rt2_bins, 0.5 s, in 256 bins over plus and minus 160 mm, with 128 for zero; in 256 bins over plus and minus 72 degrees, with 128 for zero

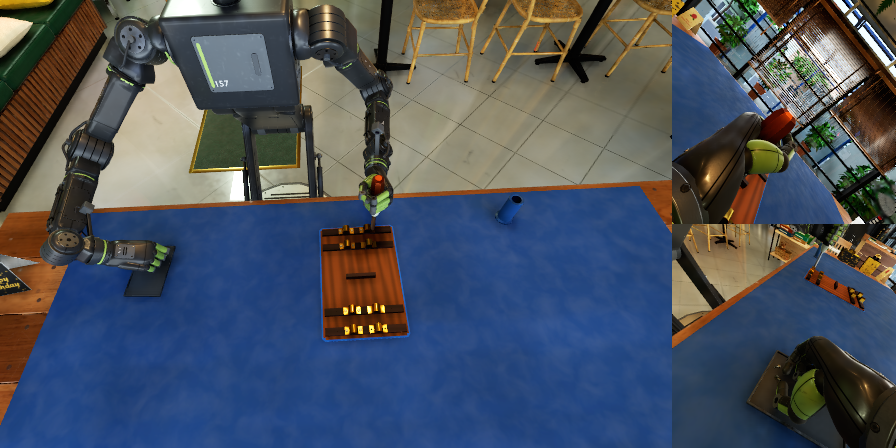R 420 -277 5, -26 -1 -97, -3 100 0, 3, tips 17 32 107, 18 58 108, 6 43 71, -10 40 63, -21 40 57. L 411 278 185, 68 -73 6, -72 -69 -12, 0, tips 35 -64 102, 20 -37 68, 6 -36 68, -9 -32 64, -22 -30 61. Base. Camera 860 225 824, -53 0 -85, 4 100 -2

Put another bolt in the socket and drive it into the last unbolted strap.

0 126 128 127 128 128 99 252 128 128 128 128 128 128 128 128 129 128 128 130 128 127 130 128 128 128 128 128 128 255 128 128 128 128 128 128 128 128 128 128 128 128 128 128 128 128 128 128
